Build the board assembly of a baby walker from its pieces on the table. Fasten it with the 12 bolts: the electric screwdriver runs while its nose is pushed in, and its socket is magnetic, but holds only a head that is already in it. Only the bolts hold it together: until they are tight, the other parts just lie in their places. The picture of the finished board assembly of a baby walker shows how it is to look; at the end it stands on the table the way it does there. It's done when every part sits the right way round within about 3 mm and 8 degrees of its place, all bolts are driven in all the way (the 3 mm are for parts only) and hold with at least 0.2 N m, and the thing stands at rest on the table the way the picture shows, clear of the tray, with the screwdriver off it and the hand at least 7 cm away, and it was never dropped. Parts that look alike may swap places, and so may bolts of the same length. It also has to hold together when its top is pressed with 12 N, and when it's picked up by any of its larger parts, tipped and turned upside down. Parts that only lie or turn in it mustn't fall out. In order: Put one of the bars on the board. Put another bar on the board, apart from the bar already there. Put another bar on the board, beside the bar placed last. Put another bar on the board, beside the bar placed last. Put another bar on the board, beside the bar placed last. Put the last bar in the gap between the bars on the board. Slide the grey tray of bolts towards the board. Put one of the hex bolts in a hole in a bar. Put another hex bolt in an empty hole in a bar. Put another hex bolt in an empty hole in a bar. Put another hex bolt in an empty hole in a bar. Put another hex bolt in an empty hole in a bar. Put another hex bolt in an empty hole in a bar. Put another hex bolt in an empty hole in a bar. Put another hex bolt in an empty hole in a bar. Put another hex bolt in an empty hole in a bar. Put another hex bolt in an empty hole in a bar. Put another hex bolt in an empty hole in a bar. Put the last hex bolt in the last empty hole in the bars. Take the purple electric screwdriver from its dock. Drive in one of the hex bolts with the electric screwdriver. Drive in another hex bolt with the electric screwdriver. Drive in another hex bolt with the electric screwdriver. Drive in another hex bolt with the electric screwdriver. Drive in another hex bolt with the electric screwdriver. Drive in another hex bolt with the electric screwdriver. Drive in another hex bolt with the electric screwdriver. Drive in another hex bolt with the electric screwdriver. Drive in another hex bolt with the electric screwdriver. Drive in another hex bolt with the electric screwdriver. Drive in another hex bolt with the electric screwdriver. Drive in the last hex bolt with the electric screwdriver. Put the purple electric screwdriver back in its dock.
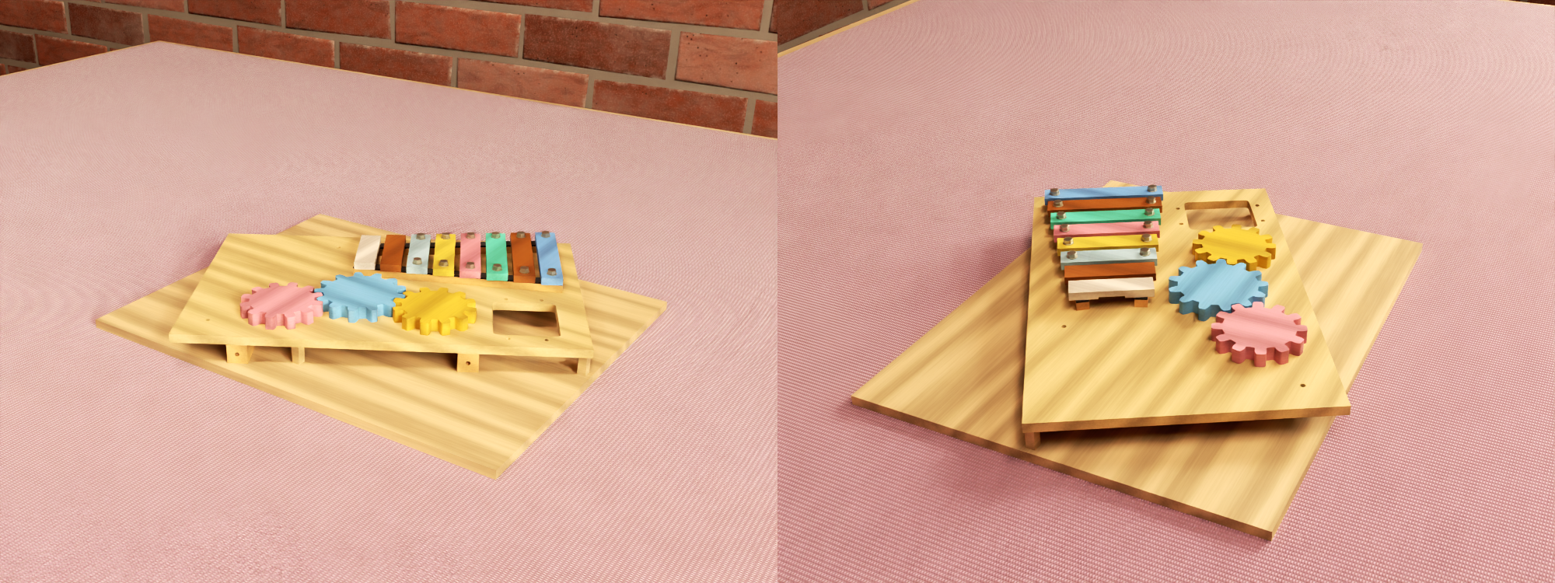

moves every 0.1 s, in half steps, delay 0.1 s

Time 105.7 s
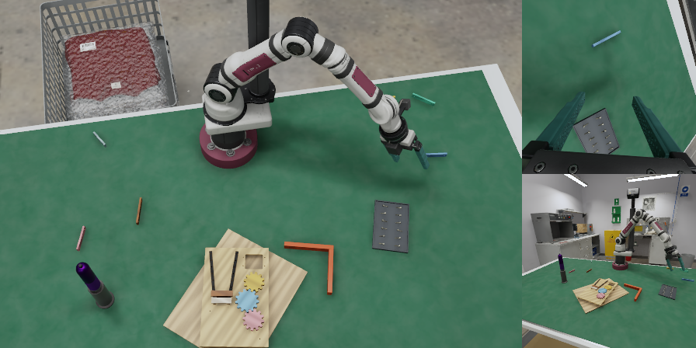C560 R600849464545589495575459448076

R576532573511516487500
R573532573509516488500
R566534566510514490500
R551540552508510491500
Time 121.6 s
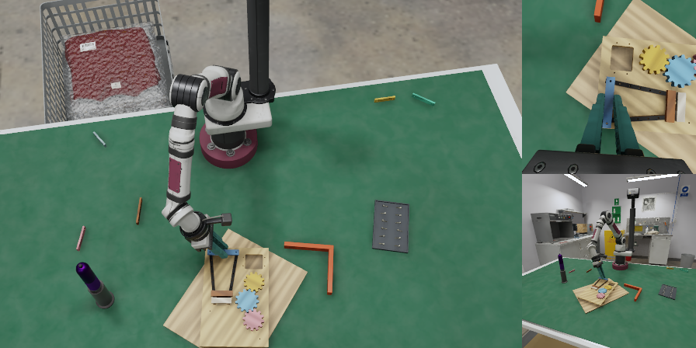C560 R472865405537593500498500400013

hold
hold
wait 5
R500502500
R500506500
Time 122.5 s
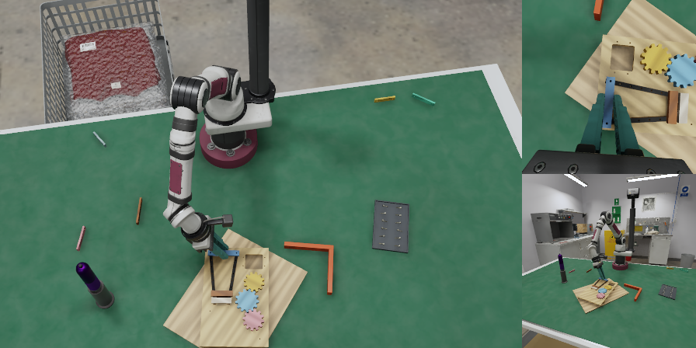C560 R472866405536593500498500400013

hold
R500502500500500500514
R500500500500500500507
hold
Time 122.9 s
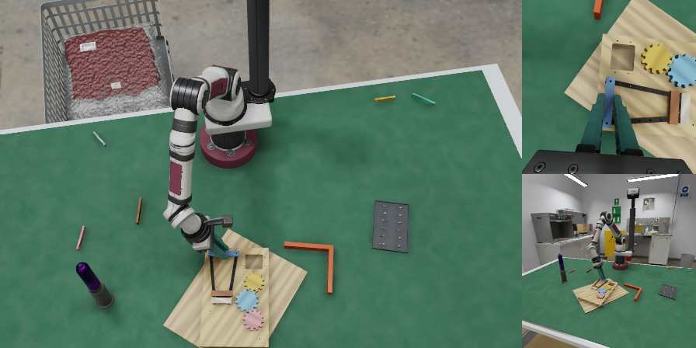C560 R472867405536593500498500400013

hold
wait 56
R500494500
R497480500500502500500
R482470506504510502540
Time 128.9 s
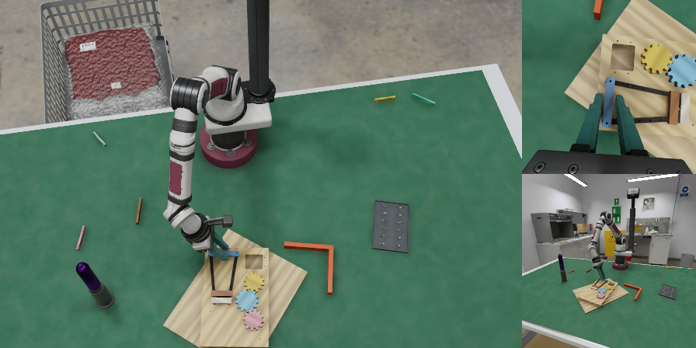C560 R472867405536593500498500400020

R457468516511522504540
R436474527518532507540
R416482534522542509539
R406488542524548509500
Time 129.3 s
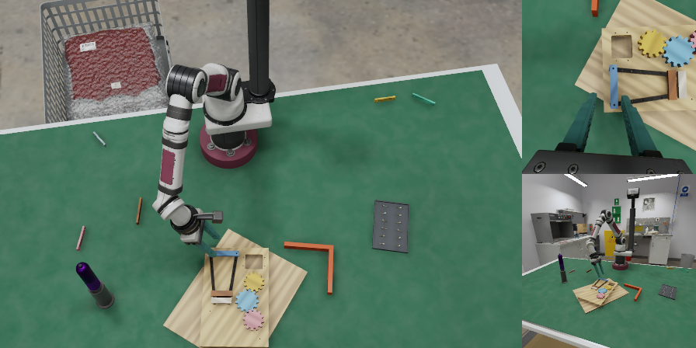C560 R464860408534594501483507402046

R406490547524548509500
R408492550526548511500
R410496554526548511500
R411498558526548511500
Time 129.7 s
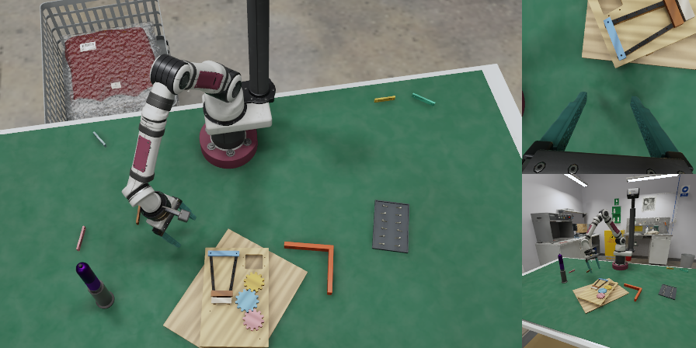C560 R444858418530595506449521416070

R412498562526548511500
R414500566526546511500
R415502567526546511500
R418504570526546511500
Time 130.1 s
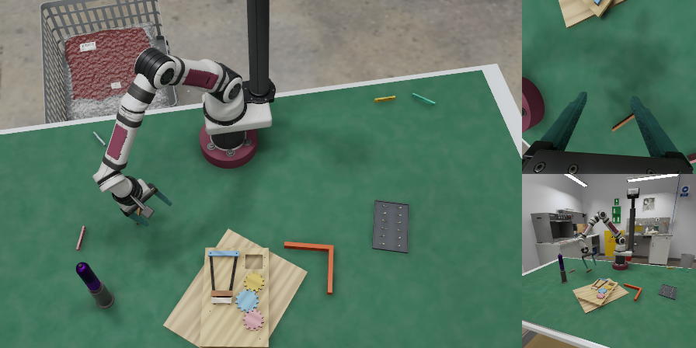C560 R425857431528595512422530444070

R422502573526546511500
R424502576526546511500
R428504578526546511500
R429506579526546511500
